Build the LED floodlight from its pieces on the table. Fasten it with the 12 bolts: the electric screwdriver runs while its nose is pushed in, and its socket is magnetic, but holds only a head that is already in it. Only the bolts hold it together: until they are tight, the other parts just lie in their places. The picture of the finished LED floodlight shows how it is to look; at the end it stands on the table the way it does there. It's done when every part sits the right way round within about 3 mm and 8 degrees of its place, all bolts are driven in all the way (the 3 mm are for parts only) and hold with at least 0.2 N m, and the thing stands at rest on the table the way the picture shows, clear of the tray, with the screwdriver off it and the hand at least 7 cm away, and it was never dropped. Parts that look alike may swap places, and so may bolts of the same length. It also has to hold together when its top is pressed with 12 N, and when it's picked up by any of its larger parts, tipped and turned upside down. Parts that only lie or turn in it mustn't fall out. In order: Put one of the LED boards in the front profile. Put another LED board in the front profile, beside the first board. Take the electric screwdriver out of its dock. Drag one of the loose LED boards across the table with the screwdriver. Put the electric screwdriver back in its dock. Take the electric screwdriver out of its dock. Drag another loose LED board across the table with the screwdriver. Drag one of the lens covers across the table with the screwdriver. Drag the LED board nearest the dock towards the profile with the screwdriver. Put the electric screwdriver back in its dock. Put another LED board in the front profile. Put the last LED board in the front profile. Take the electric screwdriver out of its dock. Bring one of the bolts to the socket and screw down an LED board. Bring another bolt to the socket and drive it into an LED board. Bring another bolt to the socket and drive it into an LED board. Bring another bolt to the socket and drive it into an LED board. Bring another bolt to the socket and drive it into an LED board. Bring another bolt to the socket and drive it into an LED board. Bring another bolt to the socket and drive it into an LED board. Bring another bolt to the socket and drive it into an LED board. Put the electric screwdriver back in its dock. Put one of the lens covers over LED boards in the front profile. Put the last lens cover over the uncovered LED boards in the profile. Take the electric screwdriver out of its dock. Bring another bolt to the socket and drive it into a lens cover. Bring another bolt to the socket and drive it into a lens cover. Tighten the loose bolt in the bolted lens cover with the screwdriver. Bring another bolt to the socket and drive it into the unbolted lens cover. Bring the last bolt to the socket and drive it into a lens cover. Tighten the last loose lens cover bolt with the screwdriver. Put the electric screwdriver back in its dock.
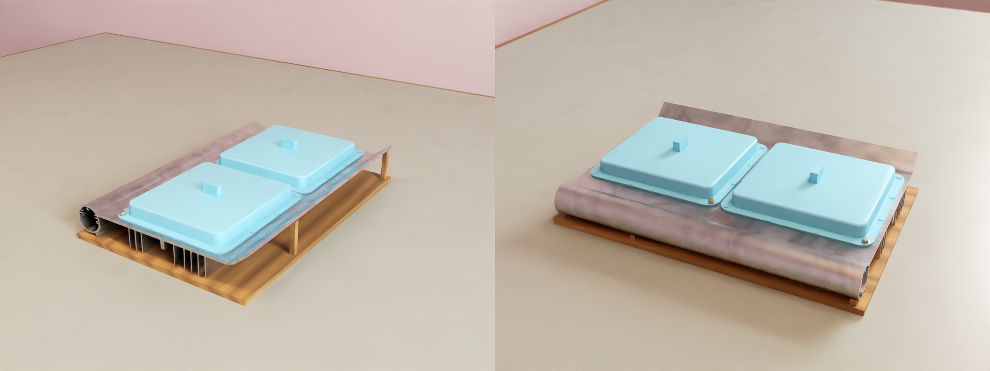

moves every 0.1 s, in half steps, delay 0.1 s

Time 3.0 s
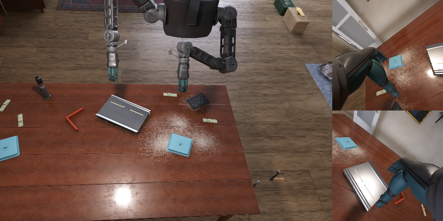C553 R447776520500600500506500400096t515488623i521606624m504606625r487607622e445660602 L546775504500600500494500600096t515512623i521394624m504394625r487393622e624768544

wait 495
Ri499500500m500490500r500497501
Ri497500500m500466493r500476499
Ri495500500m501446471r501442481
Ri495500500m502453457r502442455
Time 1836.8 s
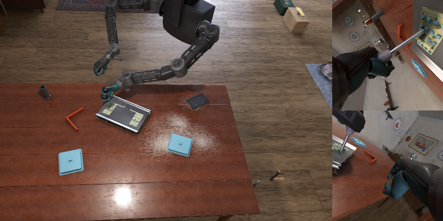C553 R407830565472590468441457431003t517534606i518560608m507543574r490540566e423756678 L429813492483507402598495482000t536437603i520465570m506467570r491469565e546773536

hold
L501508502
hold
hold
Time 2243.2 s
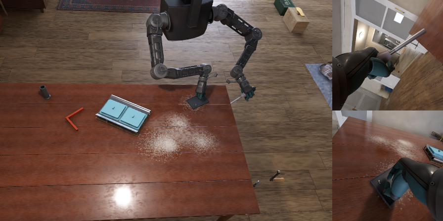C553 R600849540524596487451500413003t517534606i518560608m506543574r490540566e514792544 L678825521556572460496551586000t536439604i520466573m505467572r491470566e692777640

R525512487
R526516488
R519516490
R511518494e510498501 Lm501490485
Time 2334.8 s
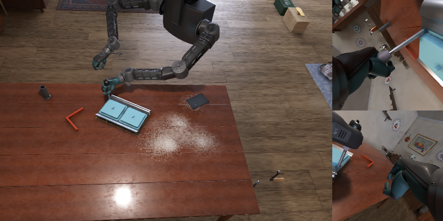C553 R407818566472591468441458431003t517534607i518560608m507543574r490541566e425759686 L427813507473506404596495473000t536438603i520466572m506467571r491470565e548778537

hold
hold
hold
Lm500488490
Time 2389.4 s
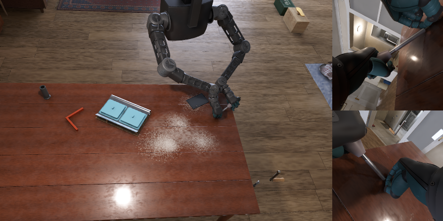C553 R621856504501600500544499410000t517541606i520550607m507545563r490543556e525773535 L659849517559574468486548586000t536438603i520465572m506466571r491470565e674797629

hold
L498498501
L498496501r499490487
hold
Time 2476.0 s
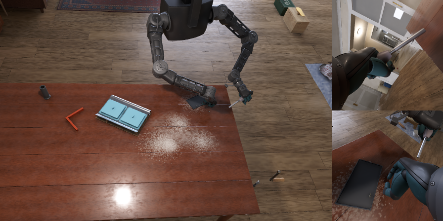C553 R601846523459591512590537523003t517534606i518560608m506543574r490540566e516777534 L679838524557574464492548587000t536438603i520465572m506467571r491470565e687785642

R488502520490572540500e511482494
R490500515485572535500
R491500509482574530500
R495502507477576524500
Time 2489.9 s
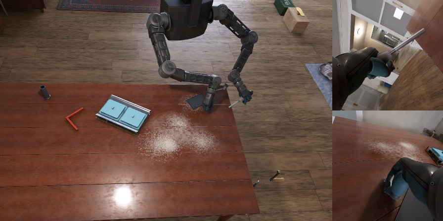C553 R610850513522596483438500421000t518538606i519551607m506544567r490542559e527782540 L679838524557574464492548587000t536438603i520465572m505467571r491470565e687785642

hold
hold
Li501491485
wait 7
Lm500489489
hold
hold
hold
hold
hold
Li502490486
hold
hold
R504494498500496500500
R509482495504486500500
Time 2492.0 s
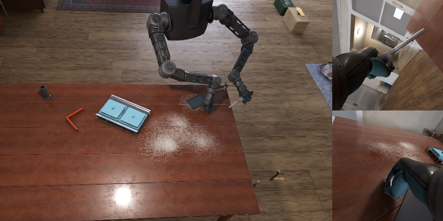C553 R610850513522596483439500421000t518538606i519551607m506544567r490542559e527782540 L679838524557574464492548587000t536438603i520465572m506467571r491470565e687785642

R518478490510466501500
R525484484514444501500e471470475
R535492481515426499500
R536496478510418497500
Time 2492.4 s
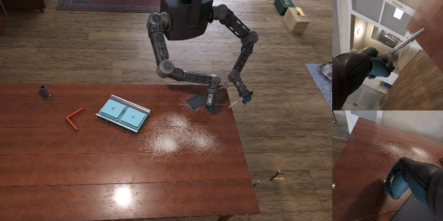C553 R614847511524597498465506406000t518538606i519551607m506544567r490542559e524778537 L679838524557574464492549587000t536438603i520465572m506467571r491470565e687785642

R535502476502416495500e465478482
R532508476493416492500
R525518479488428491500
R516532484488448491500
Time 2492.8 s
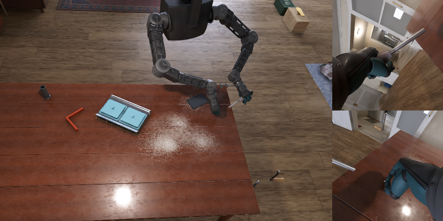C553 R621848507523597512526506403000t518538606i519551607m506544567r490542559e517774533 L679838524557574464492549587000t536438603i520465572m506467571r491470565e687785642

R509538491492470493500 L500490500
R503534494495488496500e503508505 L501470502m500489490
R503522496499496498500t500501500i500499499 L497458499
Rt500499500i500499500 L493460495
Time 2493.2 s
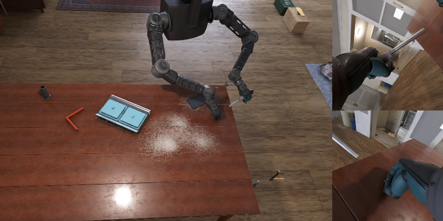C553 R623855505524596512544500410000t518538606i519551607m506544567r490542559e516776534 L679834524557574464492549587000t536438603i520465572m506467571r491470565e688784642

Rt500498500i500502500 L476490486
Rt500495501i499505500 L460534476e479526466
R497500499499500503500t500496500i499509500m500500502r500499502 L450562475
R494500497495500507500t500498500r500499504 L453562476
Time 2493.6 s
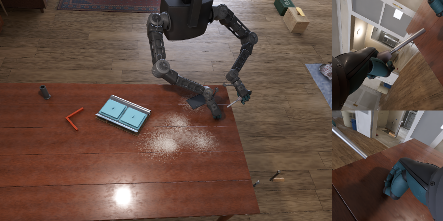C553 R623855505524596512544500410000t518535606i519555607m506544567r490542559e516776534 L673836520557574464492548587000t536438603i520465572m506467571r491470565e686786639

R492500498491500514500m500501503r500499505 L463552482
R490500499489500522500m500500502r500499504 L475534488
R490500499487500527500m500500502r500499503 L482522492
R493500499487500527500m500500502 L485516494
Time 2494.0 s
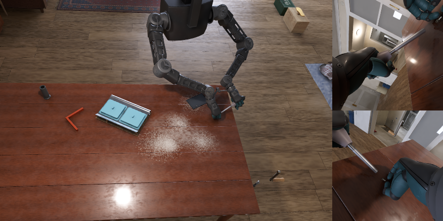C553 R620856504509599504544500410003t518534606i518560608m507544570r490540565e520774534 L665846517558574464492548587000t536438603i520465572m506467571r491470565e678794632

R496498500491500521500t500505500i501495500m500499504r500500501 L488514495501502502500
Rt500504500 L493512495
R499500498i500495500 L495506496
R499502498498500501500t500501500i500495500 L497502499
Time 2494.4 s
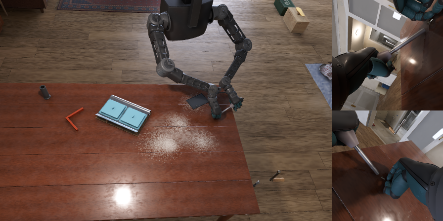C553 R619855504500600500544500410000t518538606i519556608m507543574r490540566e523773534 L663849516557574464493548587000t536438603i520465572m506467571r491470565e677795631

R500504500i500495500
Rt500497500i500499500 Lm500489489
Rt500501499i500498499m500500499r500500499
R499504503t500503499i500497499m500500497r500500497
hold
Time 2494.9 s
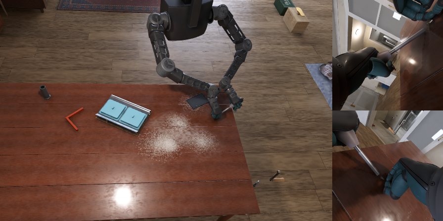C553 R619856504500600499544499410000t518538606i519552607m507543573r490540565e524773535 L663849516556574464492548587000t536438603i520465572m506467571r491470565e677795631

Ri500498499m500500497r500500497
Ri500498499m500500497r500500497
Rt500502499m500500497 Li501490486
Rm500500497r500501498
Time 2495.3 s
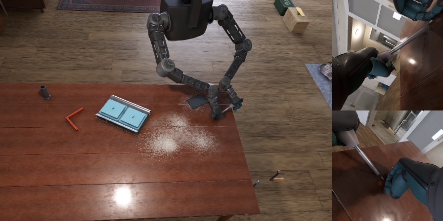C553 R619856504500600499544499410000t518539606i519551607m507543570r490540562e524773535 L663849516556574464492548587000t536438603i520465572m506467571r491470565e677795631

Rm500501498
Rr500501499
Rr500501499
hold
hold
hold
hold
hold
Lm499489489
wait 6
Lr499490488
hold
Li502491485
Lm500489490
hold
hold
hold
hold
Lm500489489
hold
Lr499490487
Rt501505498i501495498 L499500503
R503500501t502512493i503489493 L494500506501496497500
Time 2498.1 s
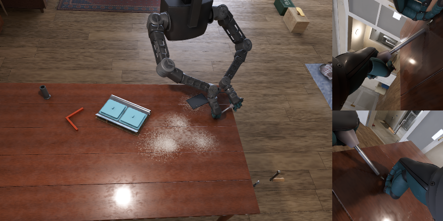C553 R619856504500600499544500410000t517539605i519551607m507544567r490542559e524773535 L663849516556574464492548587000t536438603i520465572m505467571r491470565e677795631

R504498500t503519488i504483488m500500499 L490498507502494499500
R505498502t503521486i504482486m500500498r500500498 L488500504502496499500
Rm500500497r500501498 L493500499
R505500502r500501498 L495502498
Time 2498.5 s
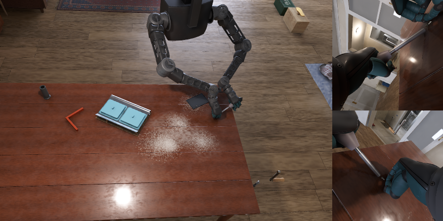C553 R620856504500600500544500410000t518540606i520550607m507544565r490542558e525773535 L662849517558574466489548587000t536438603i520465572m505467571r491470565e676796631

R503502501t503521485m500501498 L495504498
R501504502r500500499 L495504498
L495502498
hold
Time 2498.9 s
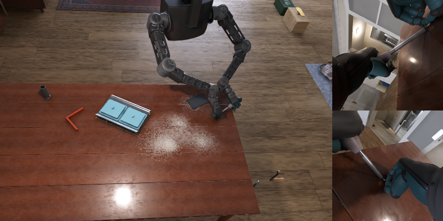C553 R621856504500600499544500410000t517541606i520550607m507545563r490543556e525773535 L661849516557574466489548587000t536438603i520465572m505467571r491470565e675797630

R497504499 L498502501
Re504494500 Li501490486
hold
Lr500490487
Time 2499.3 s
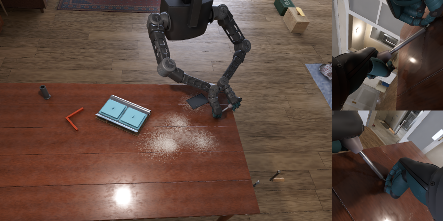C553 R621856504500600499544499410000t517541606i520550607m507545563r490543556e525772535 L661849516557574466489548587000t536438603i519465572m505467571r491470565e675796630

L498502501
hold
hold
hold
Lr499490487
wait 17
Lr499490486
Li502491485
hold
hold
hold
L496502500
hold
L495502498r499490487
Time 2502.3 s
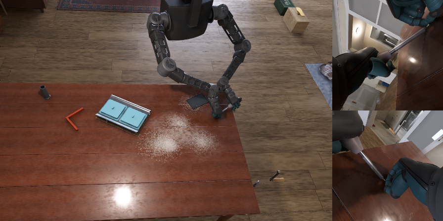C553 R621856504500600499544499410000t517541606i520550607m507545563r490543556e525772535 L660849516557575466489548587000t536438603i520465572m506467571r491470565e675797630

hold
L495502498
L495500498
L494500497
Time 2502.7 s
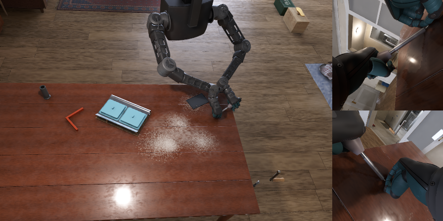C553 R621856504500600499544499410000t517541606i520550607m507545563r490543556e525772535 L659849516557575466489548587000t536438603i520465572m506467571r491470565e674797630

L496498497i501490486
L495496498
hold
L496496497
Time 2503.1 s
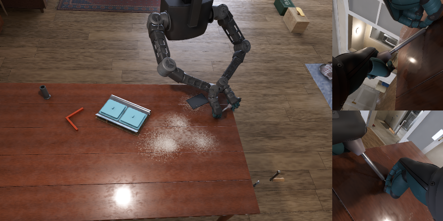C553 R621856504500600499544499410000t517541606i520550607m507545563r490543556e525772535 L659849516557575466489548587000t536438603i519465572m505467571r491470565e674797629

L496496497
hold
hold
Li502490486
hold
hold
hold
hold
hold
hold
hold
Lm500489490
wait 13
Lr500489488
hold
hold
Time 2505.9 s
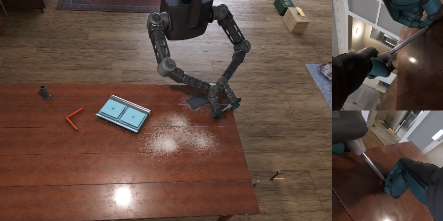C553 R621856504500600499544499410000t517541606i520550607m507545563r490543556e525772535 L659849516558574466490548587000t536438603i520465572m506467571r491470565e674797629

hold
Lr499490487
hold
Li501490486m500489489
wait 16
Li502490486
Lr499490486
hold
hold
L496500497
L496502497
L496502497
hold
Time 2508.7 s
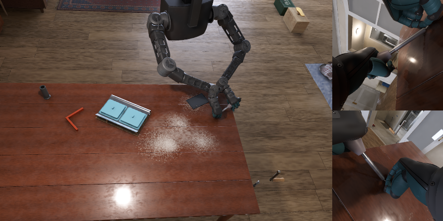C553 R621856504500600499544499410000t517541606i520550607m507545563r490543556e525772535 L659849516557574466490548587000t536438603i520465572m506467571r491470565e674797629

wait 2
L498498496
hold
L495498496
L495496496
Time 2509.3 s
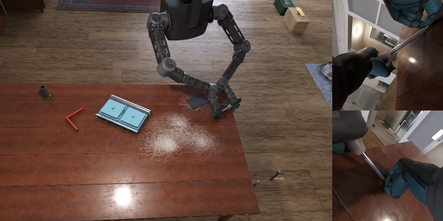C553 R621856504500600499544499410000t517541606i520550607m507545563r490543556e525772535 L659849515557575466490548587000t536438603i520465572m506467571r491470565e674797629

hold
hold
hold
hold
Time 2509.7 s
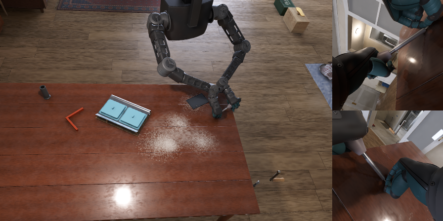C553 R621856504500600499544499410000t517541606i520550607m507545563r490543556e525772535 L659849515557574466490548587000t536438603i520465572m506467571r491470565e674797629

L497498499
Lm499489489
Lr499490487
hold
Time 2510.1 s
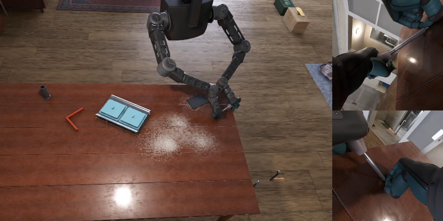C553 R621856504500600499544499410000t517541606i520550607m507545563r490543556e525772535 L659849515558574466490548587000t536438603i520465572m505467571r491470565e674797629

hold
Lm500489489
hold
hold
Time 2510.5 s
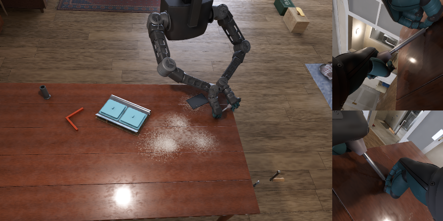C553 R621856504500600499544499410000t517541606i520550607m507545563r490543556e525772535 L659849515558574466490548587000t536438603i520465572m505467571r491470565e674797629

hold
hold
hold
hold
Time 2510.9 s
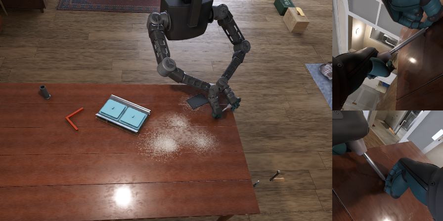C553 R621856504500600499544499410000t517541606i520550607m507545563r490543556e525772535 L659849515558574466490548587000t536438603i520465572m505467571r491470565e674797629

hold
Lm500489489
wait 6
Li501490486
hold
Lr500490487
hold
hold
hold
hold
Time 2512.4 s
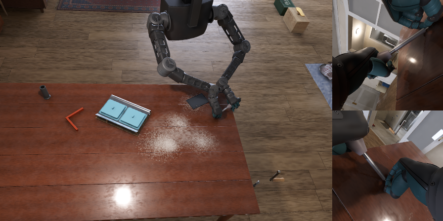C553 R621856504500600499544499410000t517541606i520550607m507545563r490543556e525772535 L659849515558574466490548587000t536438603i519465572m505467571r491470565e674797629

hold
hold
Lr499490487
hold
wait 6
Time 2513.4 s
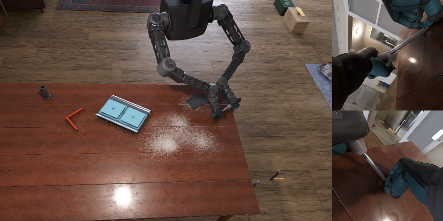C553 R621856504500600499544499410000t517541606i520550607m507545563r490543556e525772535 L659849515558574466490548587000t536438603i519465572m505467571r491470565e674797629

hold
Li502490486
Lm501489490
hold
hold
hold
Lm500489489
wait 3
Lm499489489
L503498501e506494494
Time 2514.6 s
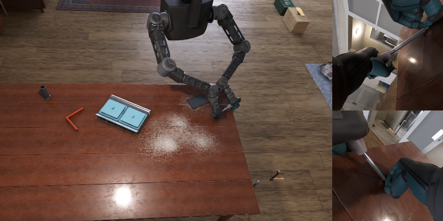C553 R621856504500600499544499410000t517541606i520550607m507545563r490543556e525772535 L659849515558574466490548587000t536438603i520465572m506467571r491470565e674797629

L506496503
L513492507
L515488510
L519486510
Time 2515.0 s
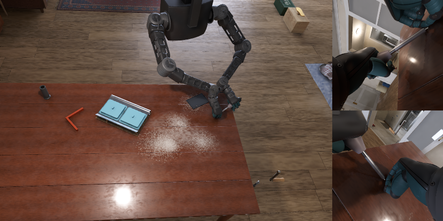C553 R621856504500600499544499410000t517541606i520550607m507545563r490543556e525772535 L661848516558574466490548587000t536438603i520465572m505467571r491470565e676795630

L521484509
L515488508
hold
L500498500
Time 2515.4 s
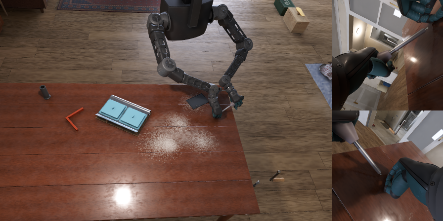C553 R621856504500600499544499410000t517541606i520550607m507545563r490543556e525772535 L664845518558574466490548587000t536438603i520465572m505467571r491470565e678794632

hold
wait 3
Lm500489490
hold
hold
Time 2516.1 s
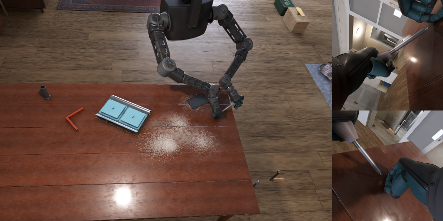C553 R621856504500600499544499410000t517541606i520550607m507545563r490543556e525772535 L664845518558574466490548587000t536438603i520465572m505466571r491470565e678794632

hold
hold
hold
Lm500489489
hold
hold
hold
Li501491485
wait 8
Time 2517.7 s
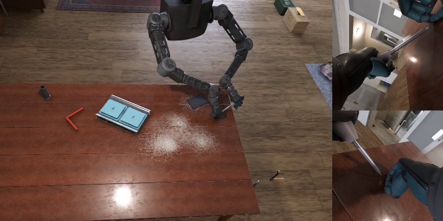C553 R621856504500600499544499410000t517541606i520550607m507545563r490543556e525772535 L664845518558574466490548587000t536438603i520465572m506467571r491470565e678794632

hold
hold
hold
hold
hold
hold
Li502490486
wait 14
Li501490486
hold
hold
hold
hold
hold
hold
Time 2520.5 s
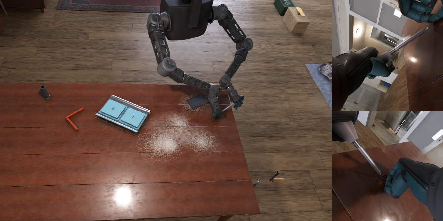C553 R621856504500600499544499410000t517541606i520550607m507545563r490543556e525772535 L664845518558574466490548587000t536438603i519465572m506467571r491470565e678794632

hold
hold
hold
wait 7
Lm500489490
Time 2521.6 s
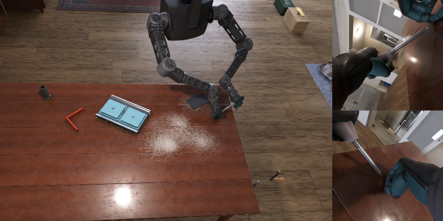C553 R621856504500600499544499410000t517541606i520550607m507545563r490543556e525772535 L664845518558574466490548587000t536438603i519465572m506467571r491470565e678794632

hold
hold
hold
hold
Li502490486
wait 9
Lm499489489
hold
hold
hold
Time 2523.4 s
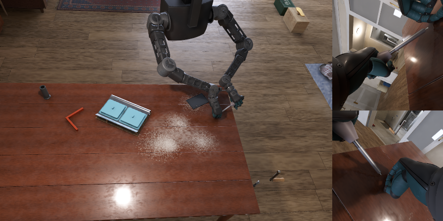C553 R621856504500600499544499410000t517541606i520550607m507545563r490543556e525772535 L664845518558574466490548587000t536438603i520465572m505467571r491470565e678794632

Lm500489489
hold
hold
hold
hold
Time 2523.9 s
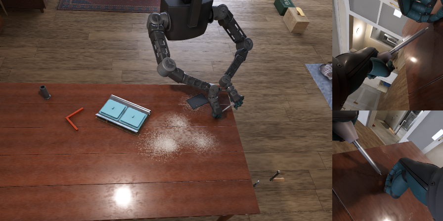C553 R621856504500600499544499410000t517541606i520550607m507545563r490543556e525772535 L664845518558574466490548587000t536438603i520465572m505467571r491470565e678794632

hold
hold
hold
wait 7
Lm500489489
